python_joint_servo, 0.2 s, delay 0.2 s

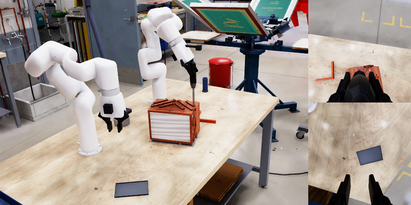R joints 34 -33 -43 128 -22 79 -112, 400 -451 290, 0 0 -100, 92 40 0, 34. L joints 27 -13 13 111 -22 63 -124, 479 66 402, 50 8 -86, 16 -99 0, 34. Camera 1299 -1315 907, -57 73 -39, 80 59 -7
right.servo_j([0.600, -0.580, -0.744, 2.234, -0.390, 1.374, -1.953])
right.gripper.move(0.034)
left.servo_j([0.471, -0.223, 0.225, 1.931, -0.392, 1.099, -2.160])
left.gripper.move(0.034)

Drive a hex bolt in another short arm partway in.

left.servo_j([0.471, -0.225, 0.224, 1.937, -0.389, 1.092, -2.160])
left.gripper.move(0.000)
